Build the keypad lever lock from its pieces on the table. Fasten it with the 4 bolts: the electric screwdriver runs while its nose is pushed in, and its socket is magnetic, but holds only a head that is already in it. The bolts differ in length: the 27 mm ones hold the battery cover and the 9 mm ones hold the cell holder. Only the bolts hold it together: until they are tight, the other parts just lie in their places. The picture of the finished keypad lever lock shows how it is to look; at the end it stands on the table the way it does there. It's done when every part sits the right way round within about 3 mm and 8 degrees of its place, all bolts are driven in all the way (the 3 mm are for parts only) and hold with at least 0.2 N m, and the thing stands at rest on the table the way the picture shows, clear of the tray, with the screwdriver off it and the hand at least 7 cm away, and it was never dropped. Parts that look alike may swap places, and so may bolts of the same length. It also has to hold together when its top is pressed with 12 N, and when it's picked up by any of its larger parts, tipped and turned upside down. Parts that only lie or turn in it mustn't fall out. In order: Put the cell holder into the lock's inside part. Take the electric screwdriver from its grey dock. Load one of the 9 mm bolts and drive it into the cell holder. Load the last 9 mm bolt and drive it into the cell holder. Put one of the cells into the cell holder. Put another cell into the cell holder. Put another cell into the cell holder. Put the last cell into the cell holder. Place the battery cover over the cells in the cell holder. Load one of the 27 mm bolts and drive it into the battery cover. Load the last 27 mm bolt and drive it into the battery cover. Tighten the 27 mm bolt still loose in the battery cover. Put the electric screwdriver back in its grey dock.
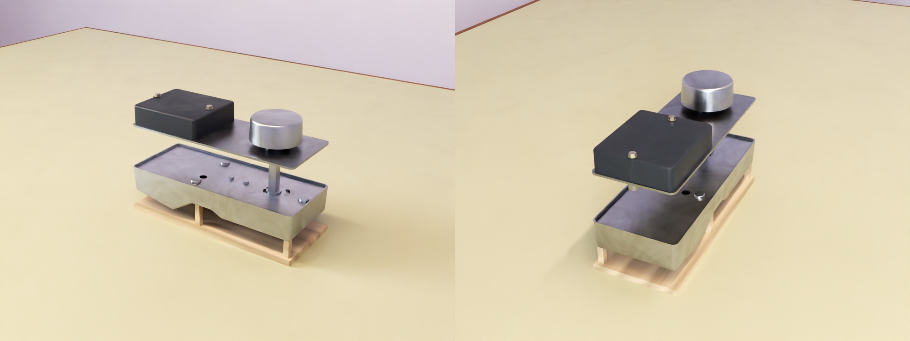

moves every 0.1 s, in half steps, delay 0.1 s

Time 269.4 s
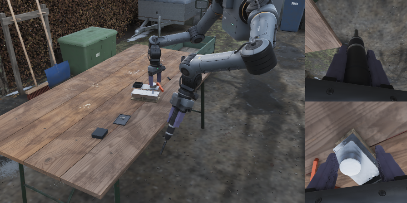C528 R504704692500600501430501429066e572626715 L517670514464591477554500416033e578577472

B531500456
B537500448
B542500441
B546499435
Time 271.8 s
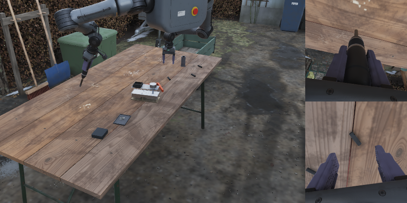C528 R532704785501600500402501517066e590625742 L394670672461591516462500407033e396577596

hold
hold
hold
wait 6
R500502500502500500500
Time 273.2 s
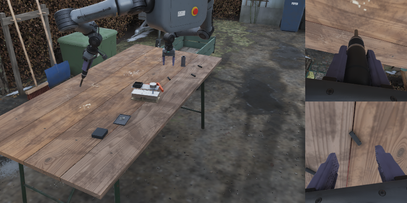C528 R532708785502600506402501517066e592626740 L394670672461591516462500407033e396577596

R504572498
R504576500498500500500
R502568502490502503500
R500552502486502505500
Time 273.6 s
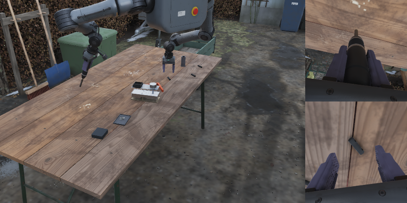C528 R533724785503600509402501518066e593628737 L394670672461591516462500407033e396577596

R500534500486500503500
R500518500490500503500
R498508500494500503500
hold
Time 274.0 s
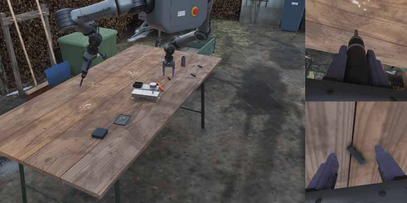C528 R533731785500600501402500518066e586628739 L394670672461591516462500407033e396577596

hold
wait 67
R500500502500504500500
R500502504500514500500
R502504504500526500500
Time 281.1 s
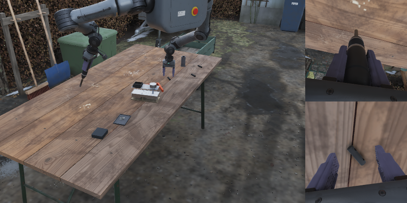C528 R533731785500600500402500521066e585628739 L394670672461591516462500407033e396577596

R500504504500536500500
R501504506500546500500
R503506508500554500500e491508491
R503508508500560500500
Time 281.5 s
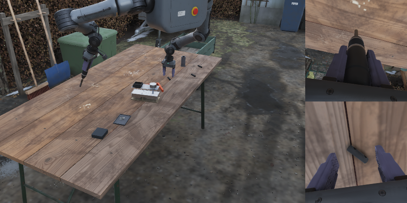C528 R533732786500600500410500544066e584630737 L394670672461591516462500407033e396577596

R501506510500560500500
R501506508500560500503
R501506508500558500500
R503506506502552500500
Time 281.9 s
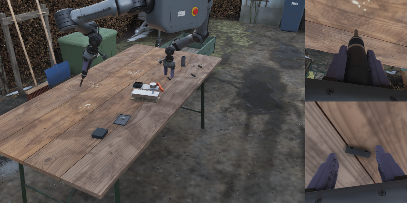C528 R534733788500600499439501579066e582632734 L394670672461591516462500407033e396577596

R503504506502544498500
R500502504500532500495
R498500504500520500500
R500502502500512500500e493506489
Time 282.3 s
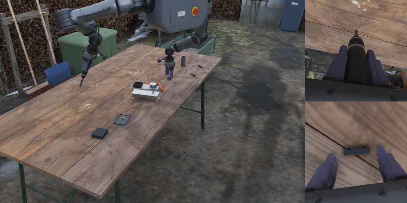C528 R534734789500600499469501595069e580634731 L394670672461591516462500407033e396577596

R498502500500504500505
hold
R500498502
hold
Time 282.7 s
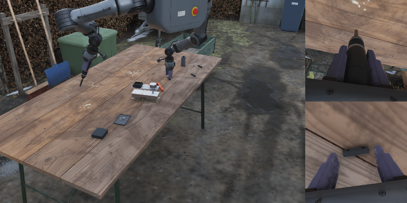C528 R534734790500600499474501597064e578635730 L394670672461591516462500407033e396577596

hold
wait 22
R502502500500500500470
R508506501500502500500
R514508503
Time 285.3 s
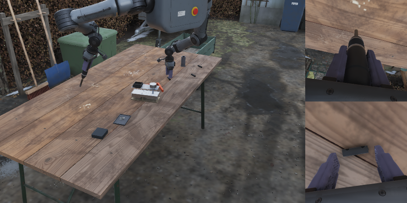C528 R535734790500600499474501596064e579635730 L394670672461591516462500407033e396577596

R510510501
R504512502
R500512500
R500510500
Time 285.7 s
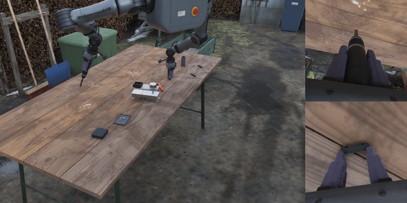C528 R537736790501600499475501597034e579634730 L394670672461591516462500407033e396577596

R500506500
hold
hold
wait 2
R498506498
